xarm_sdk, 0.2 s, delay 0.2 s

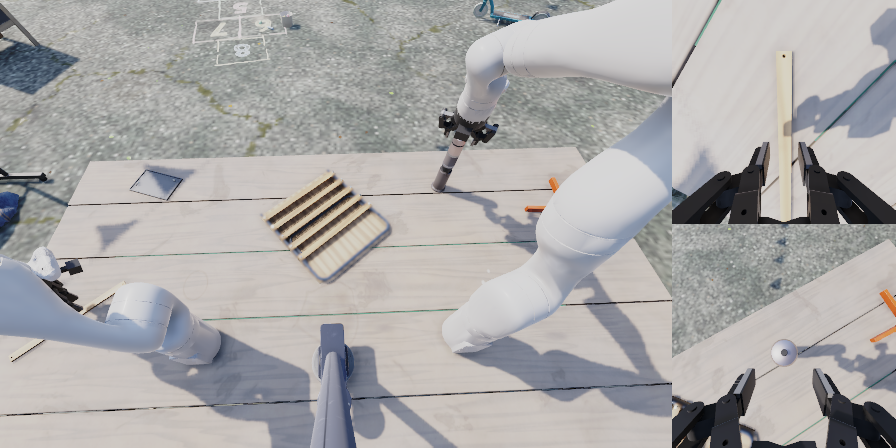R 512 -362 253, 36 -21 -91, -51 -86 0, 63. L 164 661 59, 0 -1 -100, -77 -64 0, 32. Camera -92 -3 811, 52 -2 -85, -4 -100 0
right.set_servo_cartesian([512.3, -362.2, 252.9, -179.9, -24.8, -30.5])
right.set_gripper_position(623)
left.set_servo_cartesian([164.3, 660.8, 59.4, 179.8, -0.5, -50.2])
left.set_gripper_position(319)

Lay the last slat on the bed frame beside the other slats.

right.set_servo_cartesian([512.3, -362.2, 253.2, -179.9, -24.8, -30.5])
left.set_servo_cartesian([161.4, 662.9, 55.4, 179.8, -0.1, -50.1])
